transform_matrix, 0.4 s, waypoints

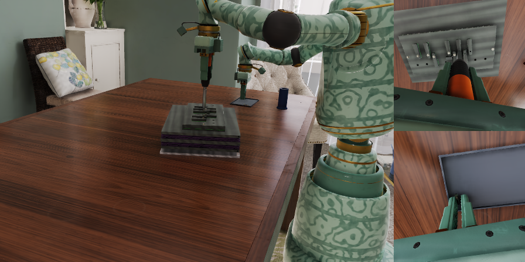R 501 -216 15, 0 1 -100, -6 100 1, 9. L 487 365 200, 0 1 -100, 0 -100 -1, 30. Base. Camera 107 1447 391, 33 -89 -31, -93 -36 4
right matrix: -0.998 -0.064 -0.003 0.501 -0.064 0.998 0.005 -0.216 0.002 0.005 -1.000 0.015; gripper: 0.009
left matrix: 1.000 0.001 0.002 0.487 0.001 -1.000 0.008 0.365 0.002 -0.008 -1.000 0.200; gripper: 0.030
base: 0.000 0.000 0.000

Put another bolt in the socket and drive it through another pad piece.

right matrix: -0.998 -0.063 -0.004 0.501 -0.063 0.998 0.005 -0.216 0.004 0.005 -1.000 0.015
left matrix: 1.000 0.000 0.004 0.488 0.000 -1.000 0.009 0.365 0.004 -0.009 -1.000 0.196; gripper: 0.000
